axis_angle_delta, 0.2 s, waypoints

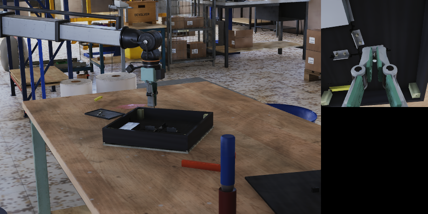R 715 -660 113, 0 0 -100, 76 65 0, 6. Base. Camera 24 -2450 583, 36 90 -25, 92 -38 -2

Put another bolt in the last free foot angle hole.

position: 0.9 -1.3 -0.2; rotation: 0.08 0.05 -1.00 12.6; gripper: 0.0
